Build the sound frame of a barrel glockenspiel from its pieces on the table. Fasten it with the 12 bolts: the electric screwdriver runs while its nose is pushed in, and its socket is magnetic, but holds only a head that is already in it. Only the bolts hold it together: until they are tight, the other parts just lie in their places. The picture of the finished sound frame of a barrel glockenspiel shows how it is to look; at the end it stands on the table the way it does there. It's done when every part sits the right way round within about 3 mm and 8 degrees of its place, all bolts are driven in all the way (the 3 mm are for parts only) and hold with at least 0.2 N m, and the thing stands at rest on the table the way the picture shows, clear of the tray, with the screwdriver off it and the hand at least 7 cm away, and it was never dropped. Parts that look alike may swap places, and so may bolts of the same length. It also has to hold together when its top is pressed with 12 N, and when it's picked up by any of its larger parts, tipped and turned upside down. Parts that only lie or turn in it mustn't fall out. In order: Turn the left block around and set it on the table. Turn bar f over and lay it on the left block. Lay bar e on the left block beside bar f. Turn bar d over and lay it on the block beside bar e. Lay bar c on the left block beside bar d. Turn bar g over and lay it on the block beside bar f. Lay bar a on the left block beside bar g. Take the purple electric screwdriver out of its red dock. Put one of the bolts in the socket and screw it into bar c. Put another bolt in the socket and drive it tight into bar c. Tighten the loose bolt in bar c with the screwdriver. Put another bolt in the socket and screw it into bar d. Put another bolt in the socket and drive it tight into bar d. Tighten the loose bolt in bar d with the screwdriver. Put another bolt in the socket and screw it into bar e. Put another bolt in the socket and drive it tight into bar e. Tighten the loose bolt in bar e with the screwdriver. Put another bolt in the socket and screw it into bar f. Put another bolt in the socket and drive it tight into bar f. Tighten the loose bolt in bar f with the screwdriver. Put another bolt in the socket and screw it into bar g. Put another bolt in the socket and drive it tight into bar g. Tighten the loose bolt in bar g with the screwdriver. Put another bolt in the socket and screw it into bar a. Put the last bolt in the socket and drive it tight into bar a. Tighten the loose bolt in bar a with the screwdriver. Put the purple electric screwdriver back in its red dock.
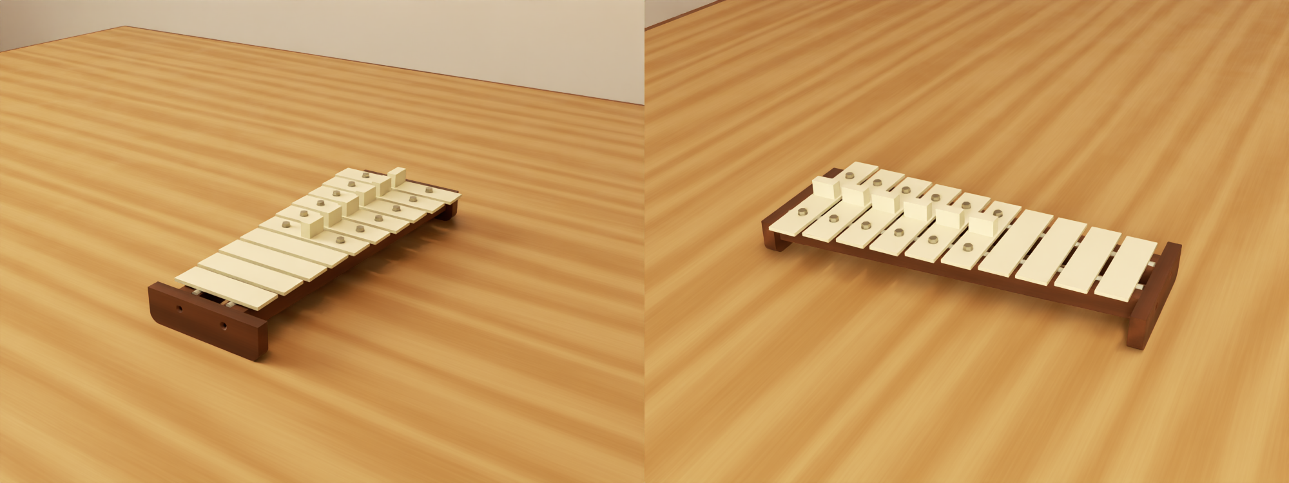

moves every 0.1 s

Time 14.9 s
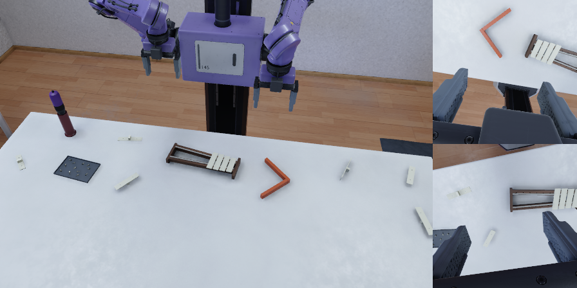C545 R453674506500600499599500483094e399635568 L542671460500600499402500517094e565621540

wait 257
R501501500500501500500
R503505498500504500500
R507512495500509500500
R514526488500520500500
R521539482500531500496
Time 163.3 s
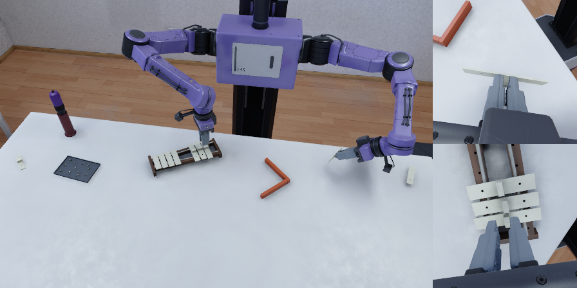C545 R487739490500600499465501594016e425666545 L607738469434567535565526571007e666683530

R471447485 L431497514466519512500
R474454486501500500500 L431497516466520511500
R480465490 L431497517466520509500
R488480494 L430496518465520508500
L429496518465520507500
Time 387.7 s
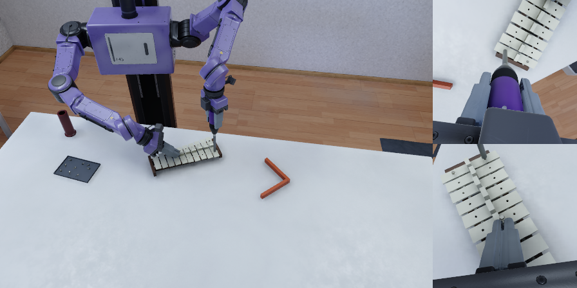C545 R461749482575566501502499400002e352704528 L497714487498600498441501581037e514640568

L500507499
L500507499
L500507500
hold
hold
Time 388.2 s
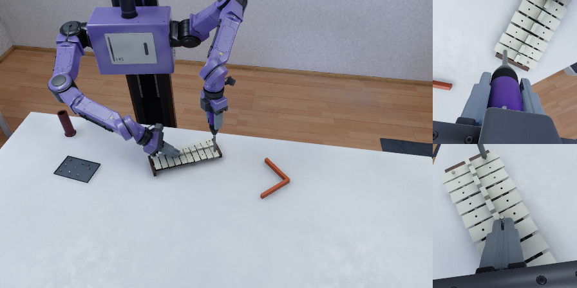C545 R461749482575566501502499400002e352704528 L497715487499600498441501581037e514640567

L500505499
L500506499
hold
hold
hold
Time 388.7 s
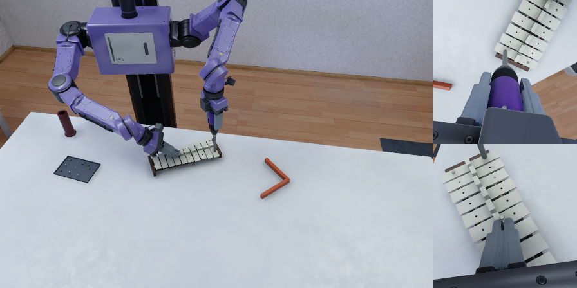C545 R461749482575566501502499400002e352704528 L497715487499600498441501581037e514640567

L500506499
hold
L500506500
hold
hold
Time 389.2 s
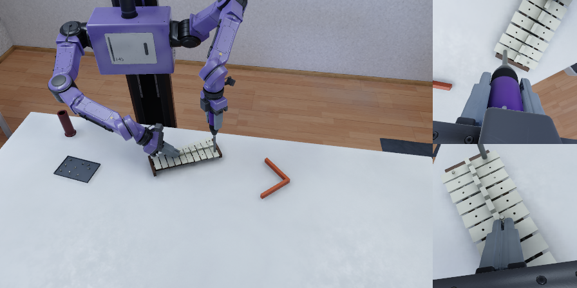C545 R461749482575566501502499400002e352704528 L497715488499600498441501581037e514640567

L500506499
hold
hold
hold
hold
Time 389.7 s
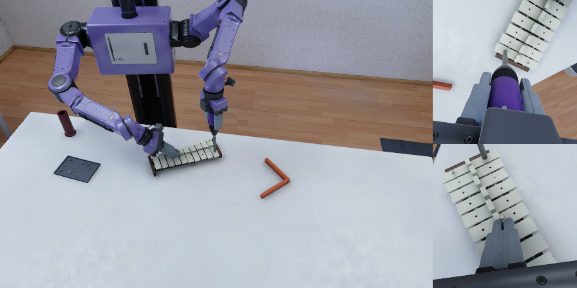C545 R461749482575566501502499400002e352704528 L497715487499600498441501581037e514640567

hold
hold
hold
hold
hold
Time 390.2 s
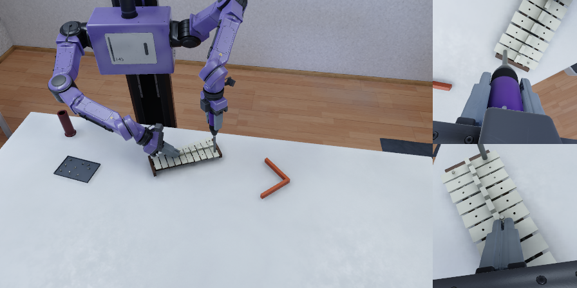C545 R461749482575566501502499400002e352704528 L497715487499600498441501581037e514640567

hold
hold
hold
hold
L500504500
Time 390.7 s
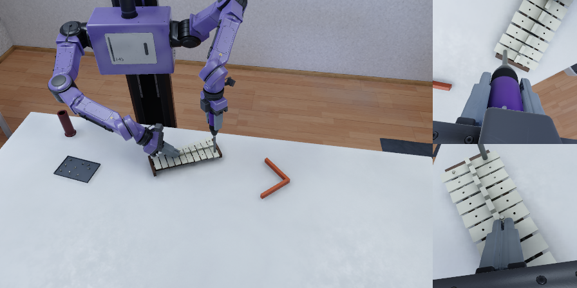C545 R461749482575566501502499400002e352704528 L497715487499600498441501581037e514640567

L501502499
L501500499
L501499499
L501499500
hold
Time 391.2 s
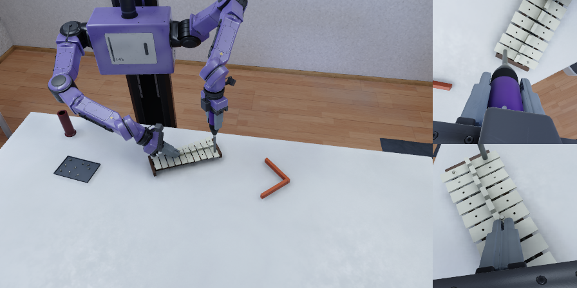C545 R461749482575566501502500400002e352704528 L497715487498600498441501581037e514640567

hold
hold
L500501499
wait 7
L500499500
L500495500
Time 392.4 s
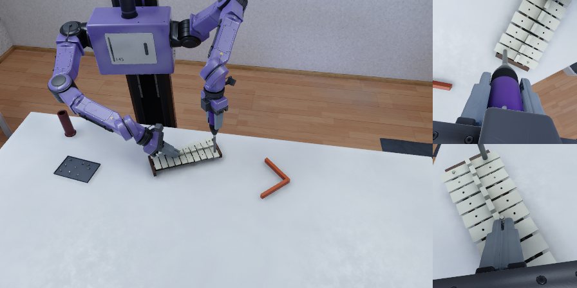C545 R461749482575567501502500400002e352704528 L497715487498600498441501581037e514640568

L500490500
L500484500
L498482504
L495488511
L492494521
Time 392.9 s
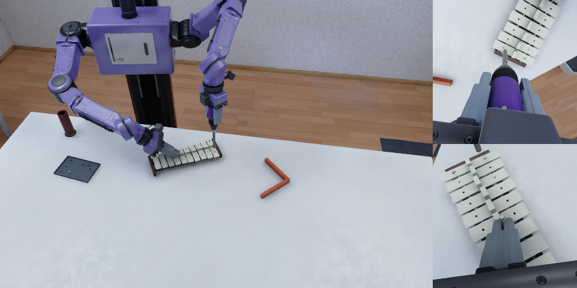C545 R461749482575567501502500400002e352704528 L496710489498600498441501581037e514638570

L490499530e509495523
L489501533
L489502530
L492504522501500500500
L495507512
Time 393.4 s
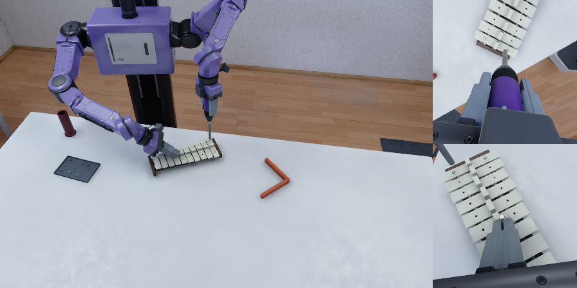C545 R461749482575567501502500400002e352704528 L492710501499600498441501581037e517636579

L498509505
L499508501
L500506500
L499504500
L500503499
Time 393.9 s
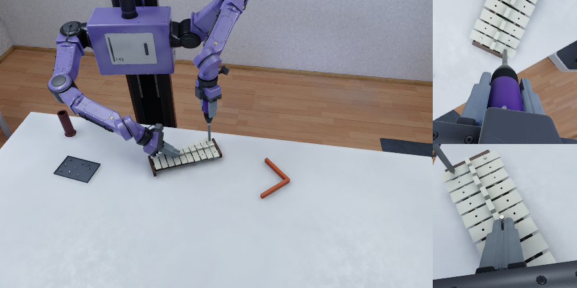C545 R461749482575567501502500400002e352704528 L492713502498600499441500581037e517636579

L500503499
L501502499
L501502501
L500502502
L498502501
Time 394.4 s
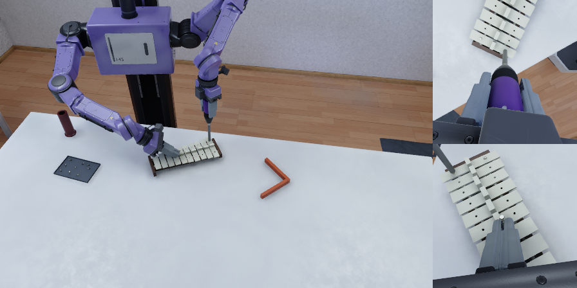C545 R461749482575567501502500400002e352704528 L492714502498600498441501581037e518636579

L497502499
L498503496
L500502495
L503502496
L504502499
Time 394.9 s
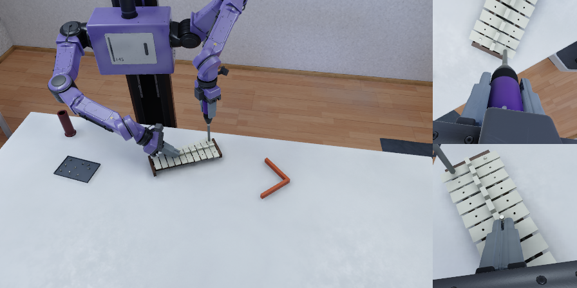C545 R461749482575566501502499400002e352704528 L492714501498600499441500581037e517636578

L503502501
L500501502
L498502501
L497502500
L498502498
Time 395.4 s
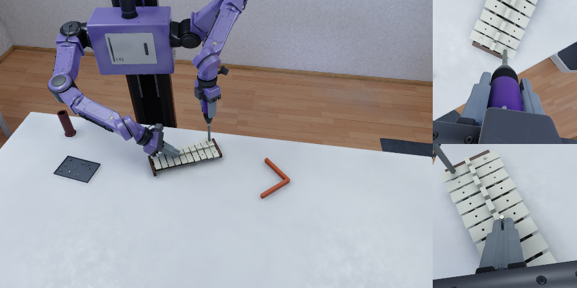C545 R461749482575567501502500400002e352704528 L492714502499600498441501581037e517636579

L499501497
L501501498
hold
hold
hold
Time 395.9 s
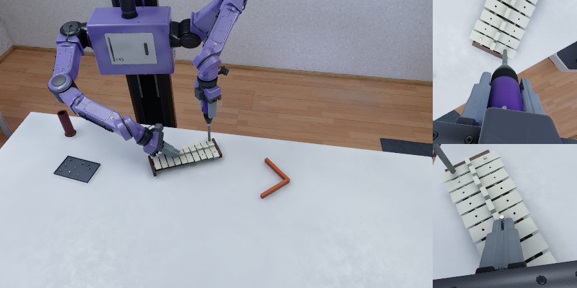C545 R461749482575567501502499400002e352704528 L492714502499600499441500581037e517636578

L500501500
hold
hold
hold
hold
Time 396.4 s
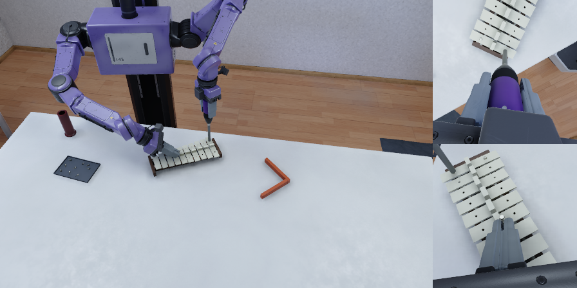C545 R461749482575567501502500400002e352704528 L492714502499600498441501581037e517636579

hold
hold
hold
hold
hold
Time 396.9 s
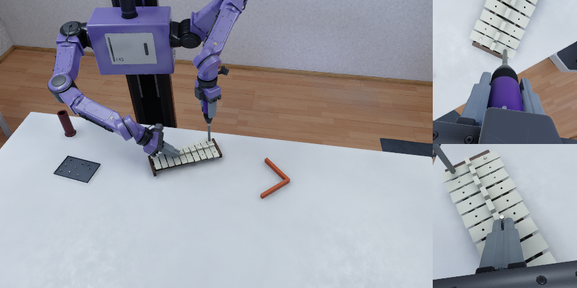C545 R461749482575567501502500400002e352704528 L492714502499600498441501581037e517636579

hold
hold
hold
hold
hold
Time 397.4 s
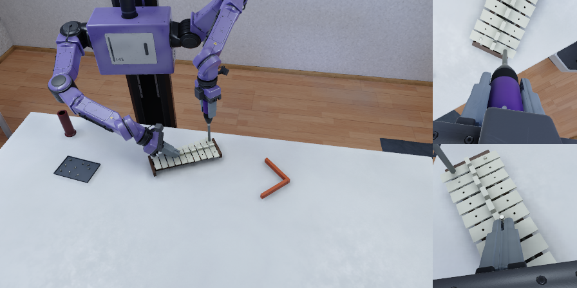C545 R461749482575567501502500400002e352704528 L492714502499600498441501581037e517636579

L500502499
L500504499e504504498
L500506499
L500508499
L500508500
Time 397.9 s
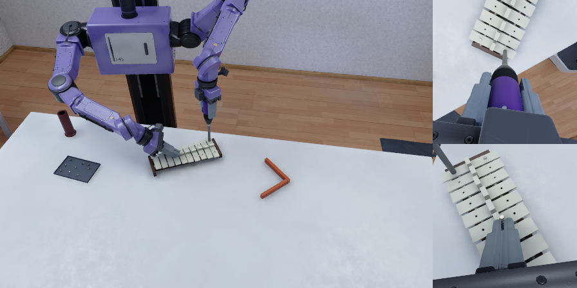C545 R461749482575567501502499400002e352704528 L492715502499600498441501581037e518637578

L500509499
hold
L500506499
hold
hold
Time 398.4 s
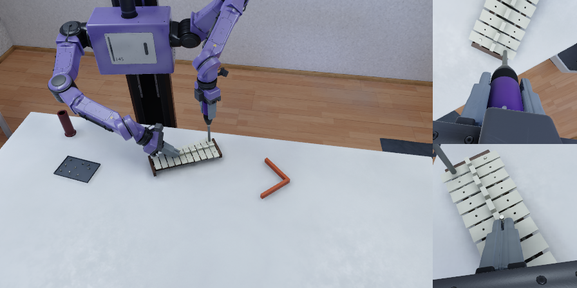C545 R461749482575567501502499400002e352704528 L492715502499600498441501581038e518637578

hold
hold
hold
hold
hold
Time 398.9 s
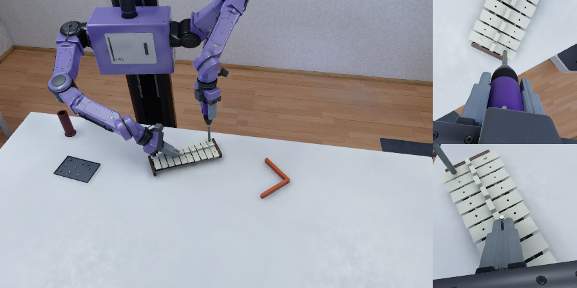C545 R461749482575567501502499400002e352704528 L492716502499600498441501580038e518637578

hold
hold
hold
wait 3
L501503499
L501501499
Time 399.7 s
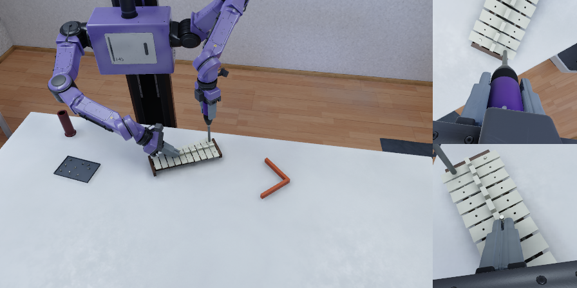C545 R461749482575567501502499400002e352704528 L492716502499600498441501581038e518637578

L500498499
L500497499
hold
hold
hold
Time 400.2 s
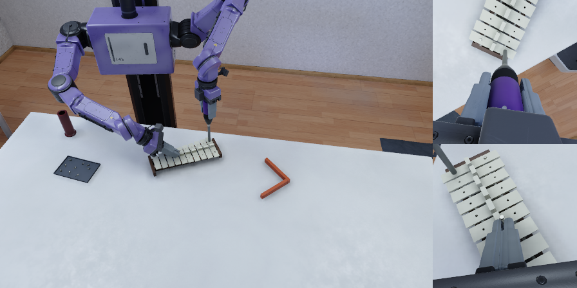C545 R461749482575567501502500400002e352704528 L492715502499600498441500581038e518637578

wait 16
L500498500
L500495500
L497489498500499501500
L489480493500498501500
R500502499 L478476485500497502500
R500498499 L464477475500495504500
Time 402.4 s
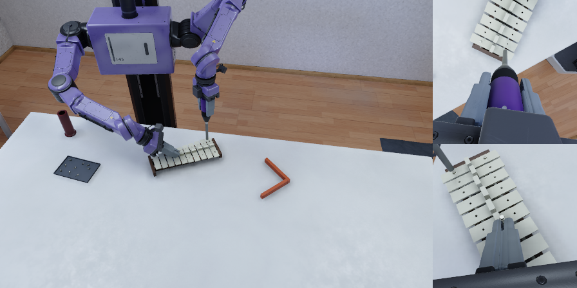C545 R461749482574567501502500400002e352704528 L489710500497600498440500580038e515635577

R495494497 L452480467500494505500
R483491494 L444480463500493506500
R469489491 L441480462500492507500e463499463
R457490490 L440479462500492507500
R457490490 L445482464500492507500
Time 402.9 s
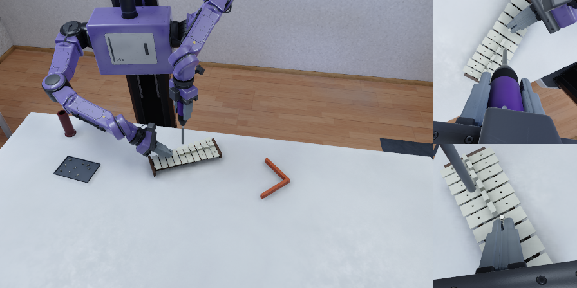C545 R453746479574567501501499400002e345702528 L467702485490599499432494573038e500633563

R469492493 L454488469500494506500
R483493496 L466494477500495504500
R494495499 L480501487
R498496500 L491504494
L498504498
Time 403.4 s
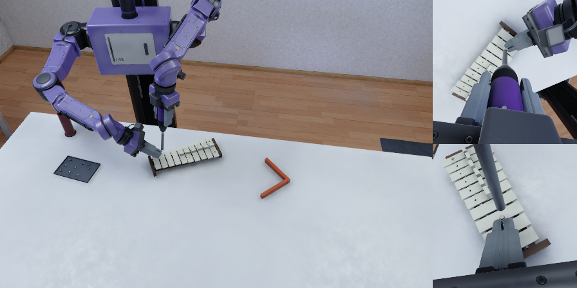C545 R445743477574567501502500400002e339701528 L454700476484599498428490569038e491635555

L500502500
L500501500
L500501500
hold
hold
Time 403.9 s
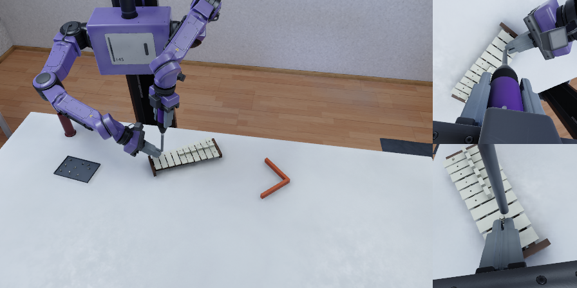C545 R445743477574567501502500400002e338701528 L454701476484599498428490569038e490636554

hold
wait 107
L499499501
L497499503
L495499504500500499500
L495499504
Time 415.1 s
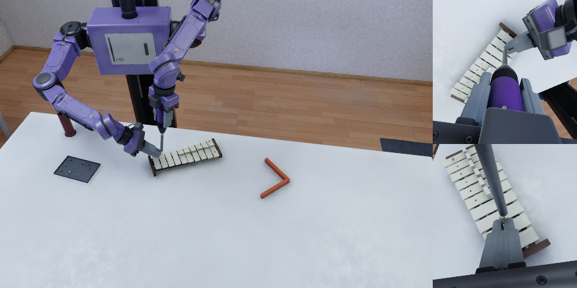C545 R445743477574567501502500400002e338701528 L453701476485599498428490569038e490635554

R499498500 L496500504
L498500503500500499500
L499501502
L500501500
L500502499
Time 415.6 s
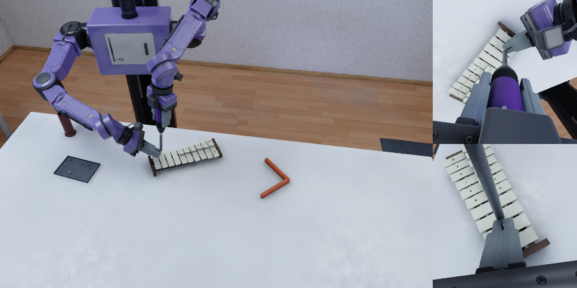C545 R445743477574567501502500400002e338701528 L452702477486599498428491569038e489635555

R500499501 L502502500
L503501503
L501501504
L498500504
L496500501500500499500
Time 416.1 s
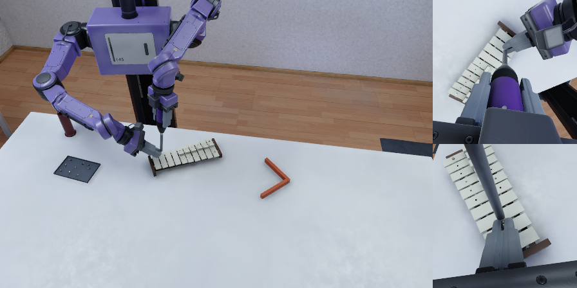C545 R445743477574567501502500400002e339701528 L452702478485599498428491569038e490634555

L495500497
L498500496
L502501496
L504501500
L503501503
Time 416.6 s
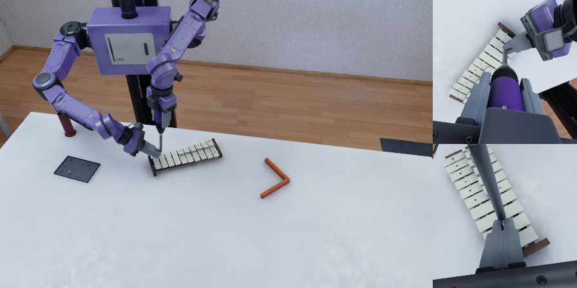C545 R445743477574567501501500400002e338701528 L452702477486599499428490569038e489635554

L500500504
L498500503
L497499501
L497500498
L499500498
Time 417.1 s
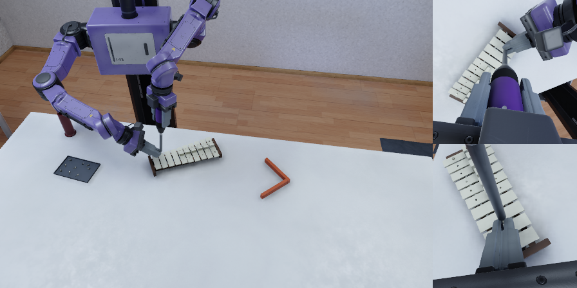C545 R445743477574567501502500400002e338701528 L452702477486599498428492569038e489634555

L500500499
L500500501499507500500
L500500502498516500500
L499500501496528500500e512508496
L499500501495537500500
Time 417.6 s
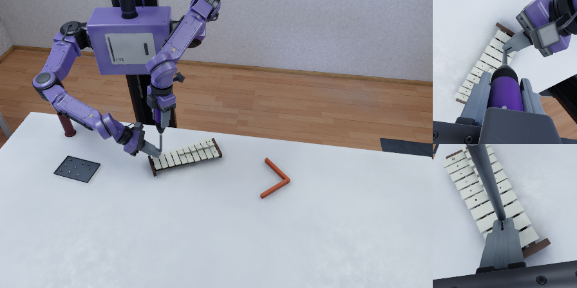C545 R445743477574567501502500400001e338701528 L452702477486599498439493579038e491636554

L499501500495542500500
L499501500495544501500
L499500501495545501500
L499500501494545501500
L499500501494545501500
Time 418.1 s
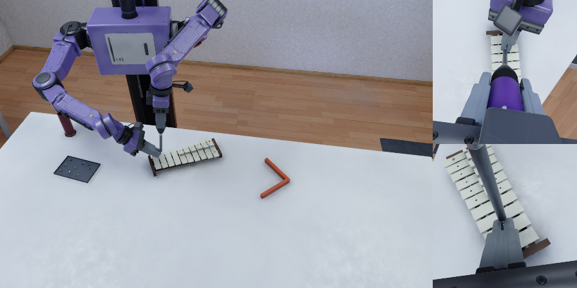C545 R445743477574567501502500400000e338701528 L451702477486599499497500600038e496640552

L500500501495544501500
L500500501496535500500
L500499500497523501500
L499499500498512500500
Le504504499
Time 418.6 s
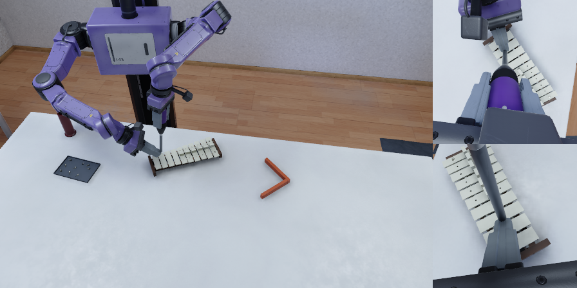C545 R444743477574567501501500400000e338701528 L451703476486599500542506591037e499644550

hold
L500499501
hold
hold
hold
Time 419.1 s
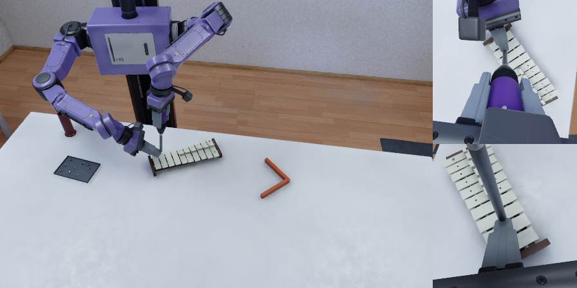C545 R445743477574567501502500400000e338701528 L451703477486599500543506590037e500645550

hold
hold
hold
R498500500
R496500500
